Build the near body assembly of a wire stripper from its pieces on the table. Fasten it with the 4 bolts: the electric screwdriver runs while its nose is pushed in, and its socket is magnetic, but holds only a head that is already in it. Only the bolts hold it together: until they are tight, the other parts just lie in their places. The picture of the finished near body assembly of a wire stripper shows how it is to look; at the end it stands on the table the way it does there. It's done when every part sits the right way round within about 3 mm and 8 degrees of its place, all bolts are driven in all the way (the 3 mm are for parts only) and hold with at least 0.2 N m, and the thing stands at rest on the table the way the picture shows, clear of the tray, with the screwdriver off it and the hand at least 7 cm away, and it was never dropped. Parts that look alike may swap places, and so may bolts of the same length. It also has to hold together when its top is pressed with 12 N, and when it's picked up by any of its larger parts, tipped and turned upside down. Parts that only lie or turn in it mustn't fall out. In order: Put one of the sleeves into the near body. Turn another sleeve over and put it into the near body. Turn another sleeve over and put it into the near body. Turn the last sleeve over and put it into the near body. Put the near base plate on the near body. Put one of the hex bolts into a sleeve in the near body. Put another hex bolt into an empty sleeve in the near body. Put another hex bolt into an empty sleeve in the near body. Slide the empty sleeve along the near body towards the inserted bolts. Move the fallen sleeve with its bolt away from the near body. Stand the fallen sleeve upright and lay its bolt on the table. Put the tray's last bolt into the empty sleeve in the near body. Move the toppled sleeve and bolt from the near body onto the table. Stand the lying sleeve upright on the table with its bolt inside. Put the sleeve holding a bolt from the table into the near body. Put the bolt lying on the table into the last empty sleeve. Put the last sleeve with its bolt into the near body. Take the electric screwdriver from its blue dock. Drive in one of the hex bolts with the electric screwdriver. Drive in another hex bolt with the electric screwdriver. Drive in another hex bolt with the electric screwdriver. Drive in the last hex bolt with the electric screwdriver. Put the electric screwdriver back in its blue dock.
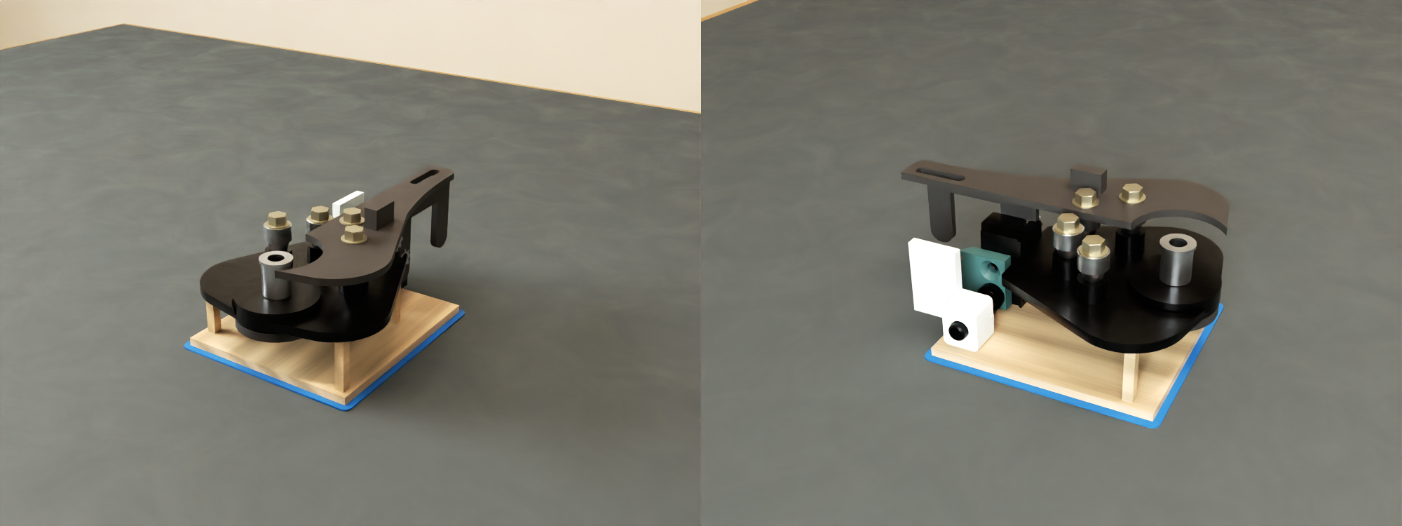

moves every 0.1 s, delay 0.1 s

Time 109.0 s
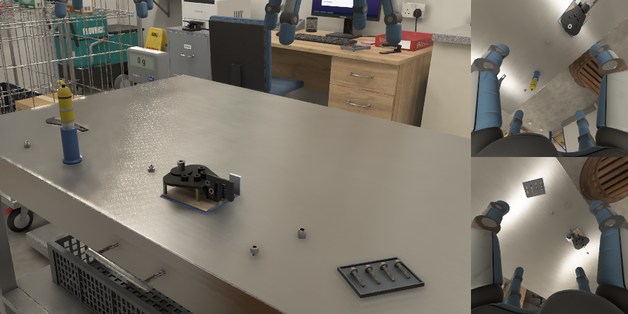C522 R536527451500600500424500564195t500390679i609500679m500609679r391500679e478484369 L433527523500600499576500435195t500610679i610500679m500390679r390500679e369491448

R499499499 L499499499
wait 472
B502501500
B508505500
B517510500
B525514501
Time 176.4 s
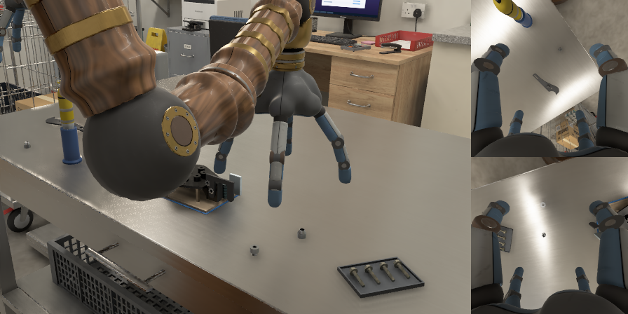C522 R521589452500600499517501598195t500390679i610500679m500609679r390500679e478543360 L372561579500600500436500423195t500610679i610500679m500390679r390500679e287509522

Ri511500496r489500496
Ri517500492r483500492
Ri524500487r476500487
Ri525500484r475500484
Ri519500487r481500487
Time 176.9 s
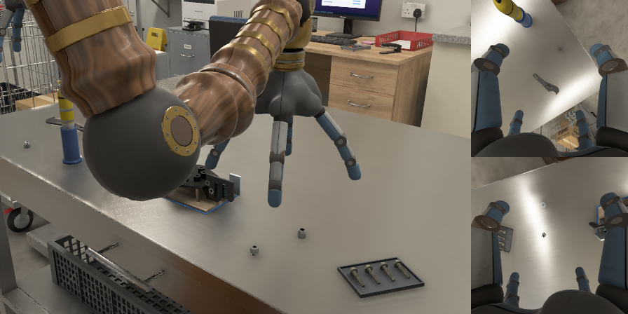C522 R521589452500600499517501598195t500390679i634500667m500609679r366500667e478543360 L372561579500600500436500423195t500610679i610500679m500390679r390500679e287509522

Ri511500491r489500491
Ri505500495r495500495
hold
Ri502500499r498500499
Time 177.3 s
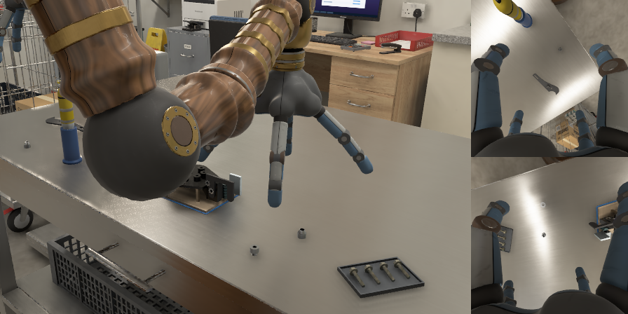C522 R521589452500600499517501598195t500390679i645500658m500609679r355500658e478543360 L372561579500600500436500423195t500610679i610500679m500390679r390500679e287509522

hold
hold
Li501500500r499500500
Li508500497r492500497
Li521500490r479500490
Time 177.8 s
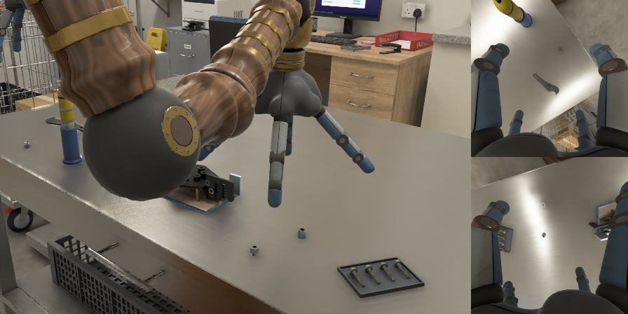C522 R521589452500600499517501598195t500390679i646500657m500609679r354500657e478543360 L372561579500600500436500423195t500610679i611500679m500390679r389500679e287509522

Li530500483r476500487
Li522500486r478500486
Li516500488r484500489
Li509500493r489500492
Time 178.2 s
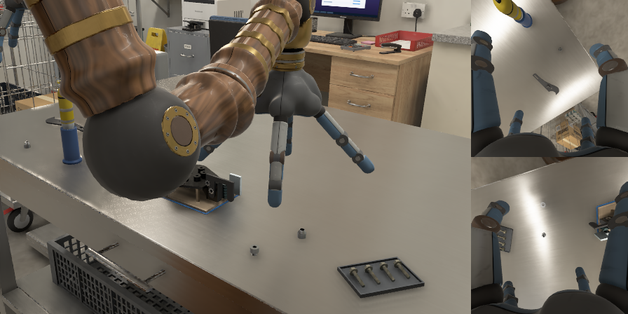C522 R521589452500600499517501598195t500390679i646500658m500609679r354500658e478543360 L372561579500600500436500423195t500610679i638500664m500390679r364500665e287509522

Lr492500494
hold
hold
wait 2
R500500498500498500500t500504500m500497500 L499499497500501500500t500496500m500504500
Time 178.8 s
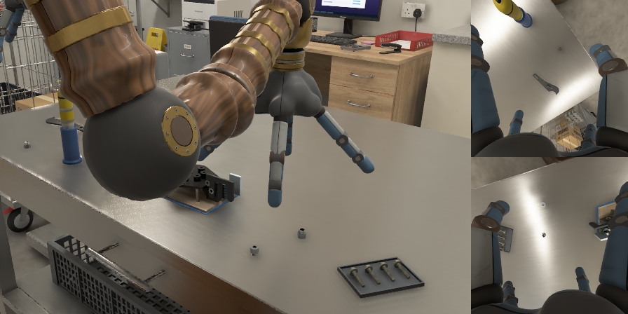C522 R521589452500600499517501598195t500390679i646500658m500609679r354500658e478543360 L372561579500600500436500423195t500610679i646500658m500390679r354500657e287509522

R497503496500492500500t500505500m500495500 L494501492500502500500t500495500m500505500e490492502
R495506493500486500500t500508500m500493500e515492484 L490503488500503500500t500492500m500508500e481483502
R495506492501484500500t500511500m500489500e525484477 L488502486500504500500t500489500m500510500e479479501
R495506492501484501500t500510500m500489500e527480478 L489502485500505500500t500490500m500512500e481480500
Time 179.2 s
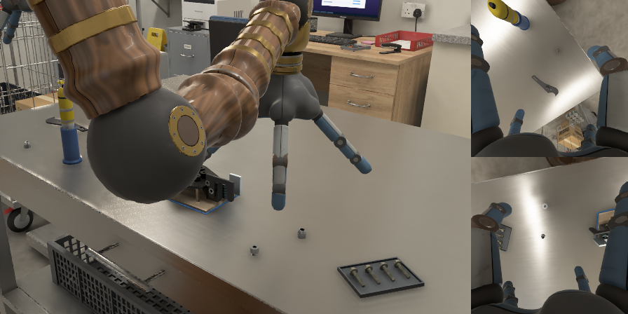C522 R520591450501600499503501600186t500398679i646500658m500603679r354500658e484539353 L369563576500600500433500425185t500602679i646500658m500397679r354500657e280504522

R495506492500484501500t500507500m500489500 L490503486500505500500t500493500m500511500
R495506493500484501500t500505500m500489500 L492504488499504500500t500495500m500511500
R494506494501484501500t500505500m500489500 L493505490499504499500t500495500m500511500
R494505493501483500500t500506500m500489500 L493506491500505500500t500494500m500511500
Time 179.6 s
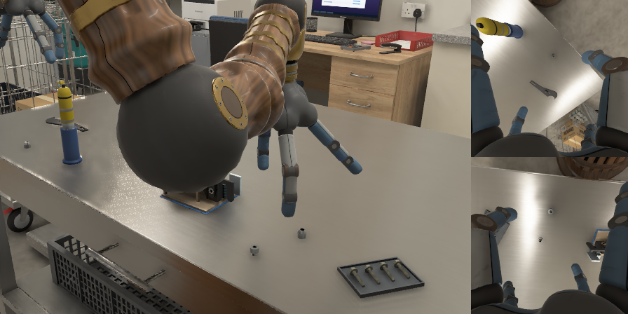C522 R518594447500600499478501598161t500408679i646500658m500589679r354500658e491534347 L365564570500600500428500430161t500592679i646500658m500412679r354500657e274501519

R494505493500483500500t500507500m500489500 L492507491500504500500t500493500m500511500
R495506492500484500500t500508500m500489500 L492510491500505500500t500492500m500511500
R496507492500484501500t500508500m500489500 L494517492500506500500t500492500m500512500e495500495
R496507493500484501500t500508500m500489500 L497522493500507500500t500492500m500512500
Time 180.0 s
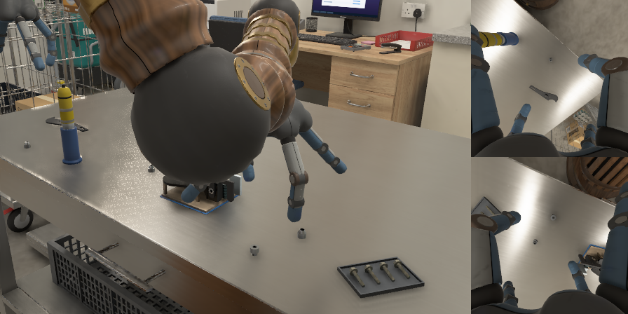C522 R515596444501600500454501589139t500417679i646500658m500575679r354500658e495530342 L362569567500600500423500436138t500583679i646500658m500425679r354500657e271501515

R496506493500484500500t500508500m500488500 L498527495500508500500t500492500m500512500
R495506493500484500500t500508500m500488500 L498530498500509500500t500492500m500512500
R494505493500484501500t500508500m500488500 L499532498500509500500t500492500m500512500
R494505494501484501500t500510500m500487500 L500532498500508500500t500490500m500512500
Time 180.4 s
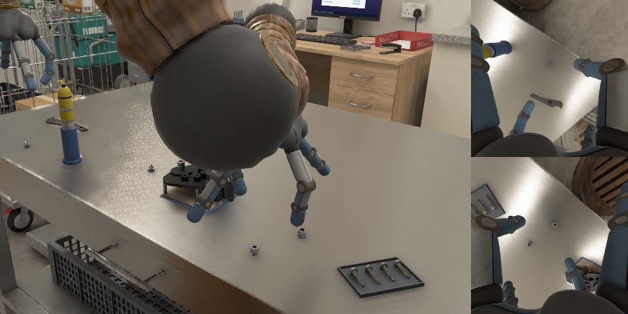C522 R513599442500600499433501574115t500427679i646500658m500562679r354500658e500525338 L361582566500600499415499447114t500573679i646500658m500439679r354500657e272504514

R495506494501484500500t500511500m500487500 L500531498501508500500t500489500m500513500
R496506494500484500500t500512500m500487500 L500531498501508500500t500488500m500513496
R496506495500484500500t500512500m500487500 L499532498500508500500t500488500m500513491
R496507495500485500500t500513500m500487500 L499532498500508499500t500487499m500511488
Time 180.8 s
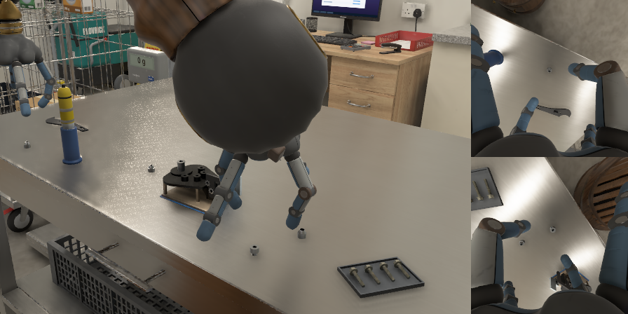C522 R511602439500600499417501555087t500440679i646500658m500547679r354500658e505520336 L361596565499600499409499458085t500560679i646500658m500455677r354500657e274507513

R496511494500489501500t500513499m500487499 L500531499501507499500t500487498m500511487
R497514495501494501500t500513499m500486499e498500498 L501529499501505500500t500487493m500511492
R498517495500497500500t500513500m500487500 L501524499t500489491m500511496
R499517497t500511500m500489500 L500517499t500490489m500506499
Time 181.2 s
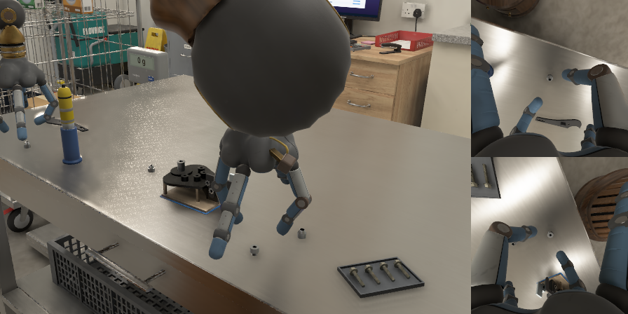C522 R510608438500600500409500542055t500457679i646500658m500531679r354500658e505519335 L362610565500600499406499467054t500543675i646500658m500469663r354500657e277510513

R500510498t500511500m500494500 L500508499t500488490m500506500
Rt500512500m500496499 Lt500489493m500504500
Rt500512500 Lt500492497
R499499499t500502499m500494498 Lt500495499
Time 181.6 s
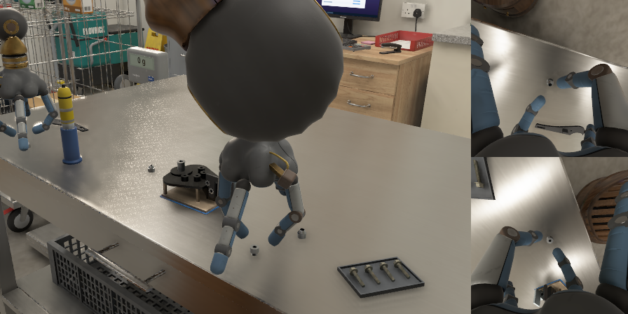C522 R510611437500600499409500542032t500471679i646500658m500523679r354500658e505519336 L362614565500600500406500466033t500529663i646500658m500476663r354500657e278511512

Rt500508495i497500503m500484492r503500503 Lt500496500
Rt500514491i493500506m500474485r507500506 Lt500506501m500502499
Rt500516491i491500508m500476485r509500508 Lt500498500m500500499
Ri492500507m500486490r508500507 Lm500499500
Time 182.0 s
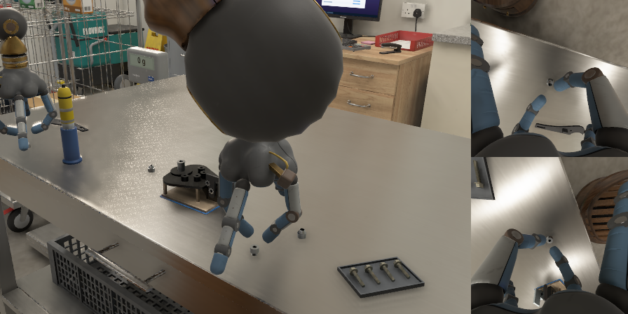C522 R510611437500600499409500542000t500484672i642500661m500504669r358500661e505519336 L362614565500600500406500466031t500528664i646500658m500477663r354500657e278511512

Rt500502499i492500506m500497498r508500506 Lm500499500
Rt500500501i492500506m500501500r508500506
Rt500491507i503500497m500521512r497500497
Rt500494506i513500489r487500489
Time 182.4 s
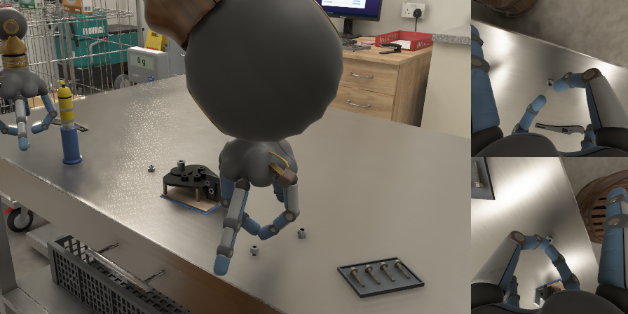C522 R510611437500600499409500542000t500485673i633500669m500501667r367500669e505519336 L362614565500600500406500466027t500524663i646500658m500477662r354500657e278511512

Rt500495504
Ri513500489r487500489
Rt500499500m500503501
Rt500499500i505500496r495500496
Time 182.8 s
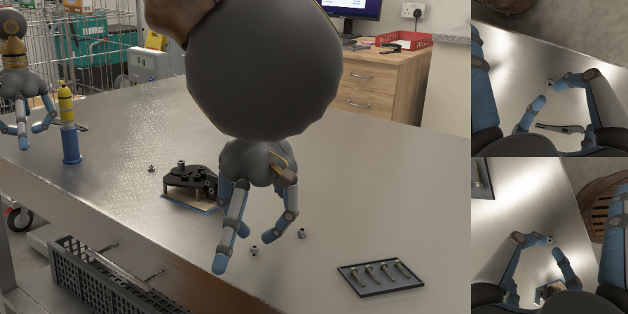C522 R510611437500600499409500542023t500479678i644500660m500521679r356500660e505519336 L362614565500600500406500466027t500524663i646500658m500477662r354500657e278511512

Rt500500501i501500499r499500499
Rt500499501
hold
hold
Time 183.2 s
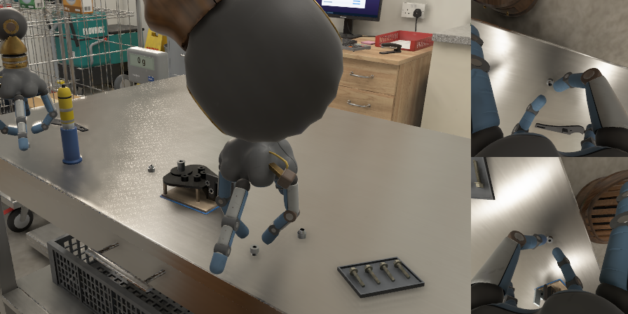C522 R510611437500600499409500542025t500477679i646500657m500522679r354500657e505519336 L362614565500600500406500466027t500524663i646500658m500477662r354500657e278511512

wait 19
R500501499
R500505500
R499510500
R499511500 L500500499
R499510500
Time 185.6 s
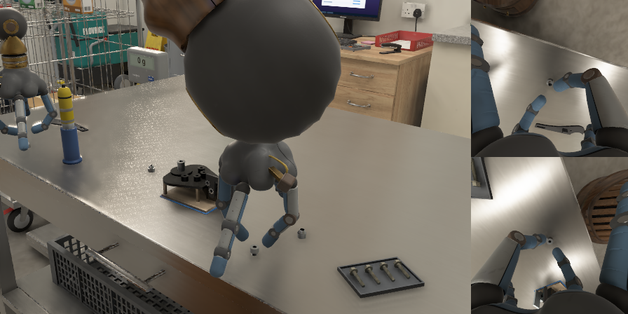C522 R510615437500600499409500542025t500477679i646500657m500522679r354500657e504520337 L362614565500600500406500466027t500524663i646500658m500477662r354500657e278511512

R500509499
R500508498
hold
R499501499
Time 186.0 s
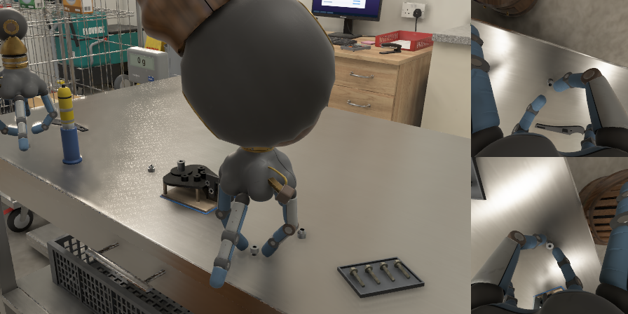C522 R510618437500600499409500542025t500477679i646500657m500522679r354500657e504521337 L362614565500600500406500466027t500524663i646500658m500477662r354500657e278511512

Rt500503500m500497500
Rt500506500m500495500
Rm500494500
Rt500506500m500494500
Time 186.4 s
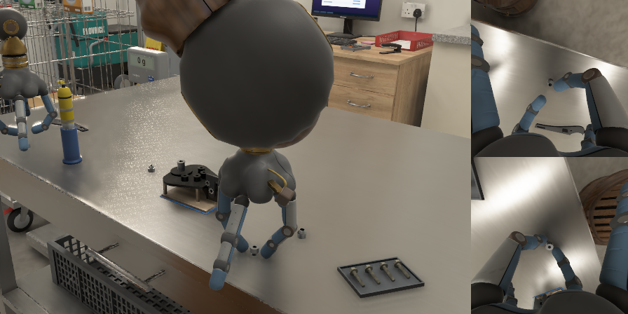C522 R510618437500600499409500542018t500481679i646500657m500520679r354500657e504521337 L362614565500600500406500466027t500524663i646500658m500477662r354500657e278511512

Rt500506500m500494500
Rt500502499m500498499
Rt500504497i498500502m500494496r502500501
Rt500507495i494500505m500489493r506500505
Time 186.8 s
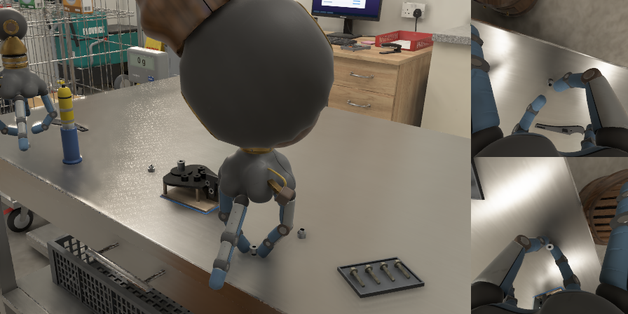C522 R509618437500600499409500542013t500484680i646500657m500517680r354500658e504521337 L362614565500600500406500466027t500524663i646500658m500477662r354500657e278511512

Ri493500506m500490494r508500506
Ri492500506r508500506
Ri492500506r508500506
Ri492500506r508500506
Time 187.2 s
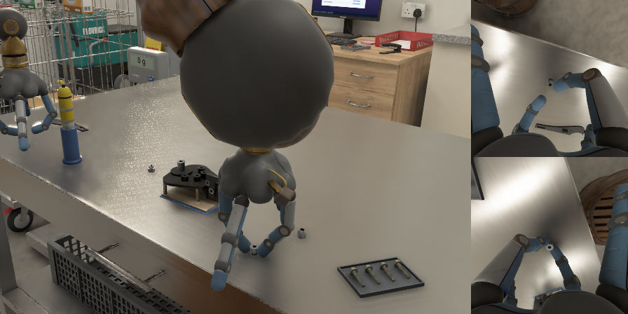C522 R509619437500600499409500542011t500485679i638500664m500516679r363500664e504521337 L362614565500600500406500466027t500524663i646500658m500477662r354500657e278511512

Ri492500505r508500505
Ri492500505r508500505
Ri492500505r508500505
Ri492500505r508500505
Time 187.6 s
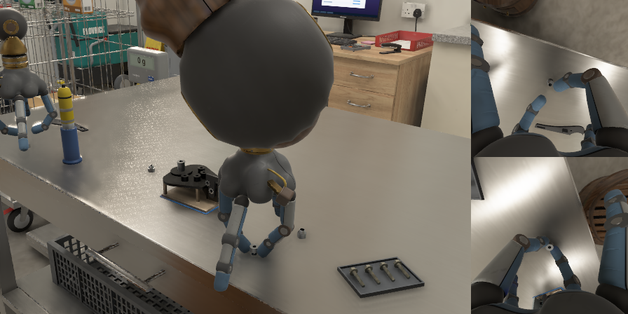C522 R509618437500600499409500542011t500485679i628500671m500516679r372500670e504521337 L362614565500600500406500466027t500524663i646500658m500477662r354500657e278511512

Ri491500505r509500505
Ri494500503r508500504
Rm500491496
Ri497500501r504500502
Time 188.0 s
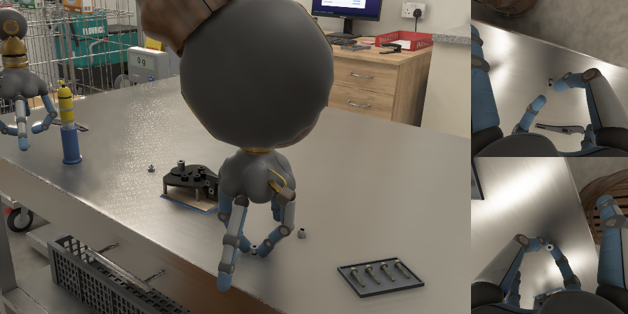C522 R509618437500600499409500542011t500485679i620500676m500516679r382500676e504521337 L362614565500600500406500466027t500524663i646500658m500477662r354500657e278511512

Ri497500501r502500501
Ri497500501m500490495
hold
R500498499
R499493499e498501498
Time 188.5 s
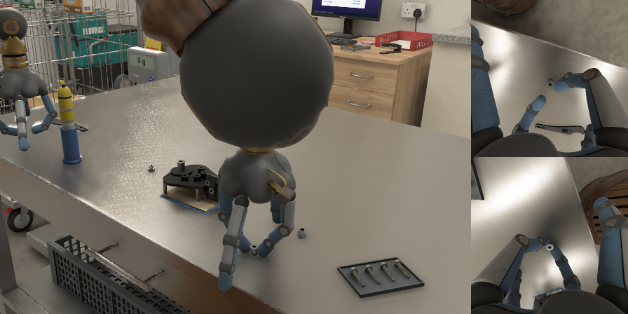C522 R509618437500600499409500542011t500485679i616500677m500516679r384500677e504521337 L362614565500600500406500466027t500524663i646500658m500477662r354500657e278511512

R499486500
R498477504500499500500
R496471512500498500500
R491469524500496500500
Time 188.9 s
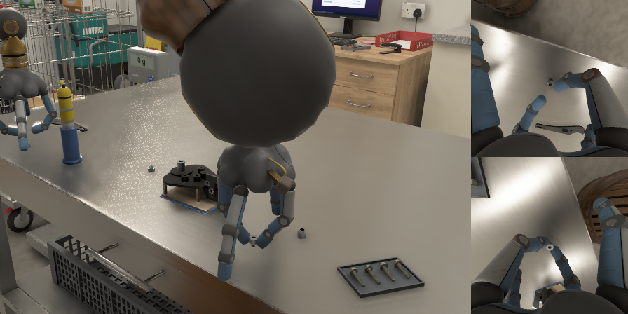C522 R509611439500600500409500541011t500485679i616500677m500516679r384500677e506520338 L362614565500600500406500466027t500524663i646500658m500477662r354500657e278511512

R486469533500494500500
R482468537500494499500e511505535
R482471538500494499500
R483476540500493500500
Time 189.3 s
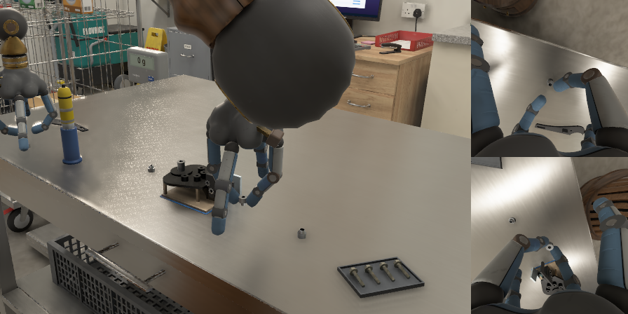C522 R502597454501600500406501533011t500485679i616500677m500516679r384500677e511521352 L362614565500600500406500466027t500524663i646500658m500477662r354500657e278511512

R484483541500493500500
R482491543500494499500
R480497544501494499500
R480499546501494500500
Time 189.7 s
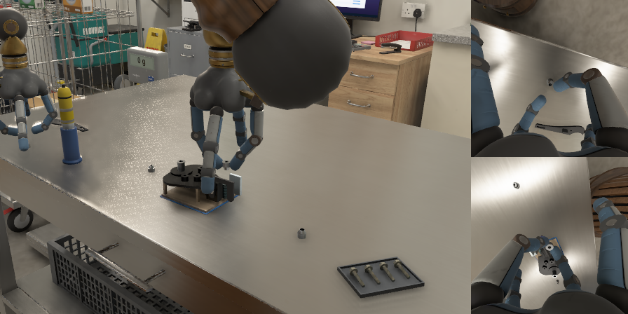C522 R494591472502600499403502524011t500485679i616500677m500516679r384500677e513522373 L362614565500600500406500466027t500524663i646500658m500477662r354500657e278511512

R481499546501494500500
R481499546502493499500
R484504538502494499500
R491516521
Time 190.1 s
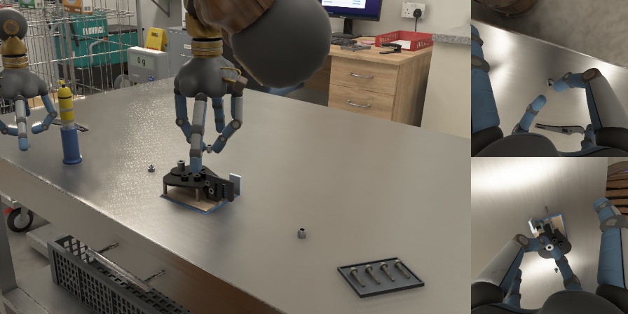C522 R485591493502600499401502514011t500485679i616500677m500516679r384500677e512522395 L362614565500600500406500466027t500524663i646500658m500477662r354500657e278511512

R497524506502498500500
R500524498 L500498498
R501518496
R500509498
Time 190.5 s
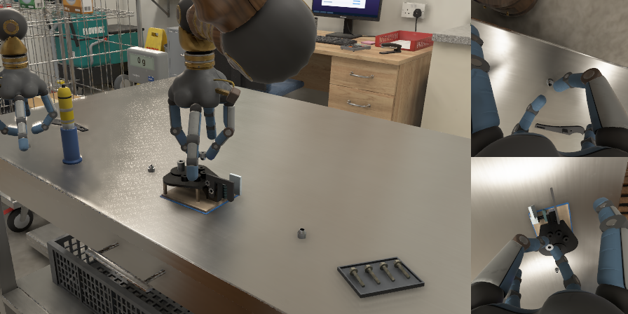C522 R484601496502600500401502511011t500485679i616500677m500516679r384500677e509524395 L362614565500600500406500466027t500524663i646500658m500477662r354500657e278511512

R500502499
hold
hold
hold
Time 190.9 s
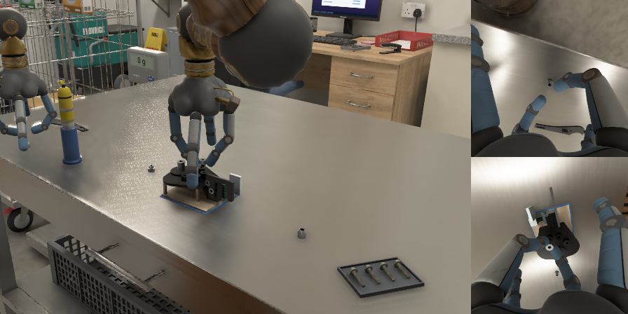C522 R484602496502600500401502512011t500485679i616500677m500516679r384500677e509524395 L362614565500600500406500466027t500524663i646500658m500477662r354500657e278511512

hold
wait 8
R501501498500500501500
R502504498500500503500
R502505498500500504500
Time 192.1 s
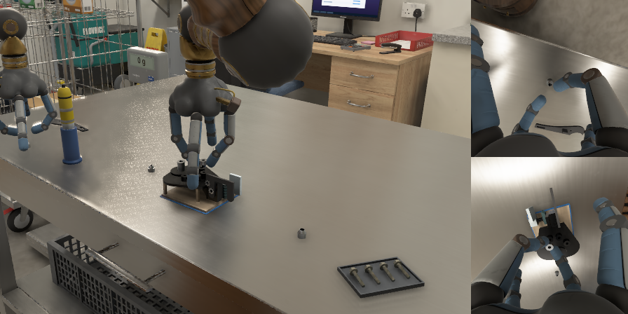C522 R484603496500600500401500511011t500485679i616500677m500516679r384500677e509525395 L362614565500600500406500466027t500524663i646500658m500477662r354500657e278511512

R501505498
R501504499
hold
hold
